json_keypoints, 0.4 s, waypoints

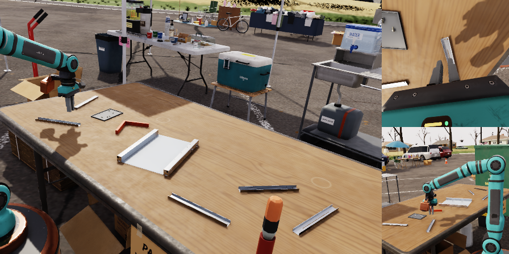R 526 173 81, 0 -2 -100, -87 -49 1, 14. Base. Camera -195 -1197 659, 70 59 -40, 66 -74 8
{"arm": {"points": [526.1, 175.3, 201.2, 540.8, 181.7, 81.1, 511.6, 165.1, 81.4]}, "base": [0.0, 0.0, 0.000]}

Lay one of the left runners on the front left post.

{"arm": {"points": [523.2, 180.6, 130.2, 538.0, 188.2, 10.2, 509.6, 170.3, 10.2]}}
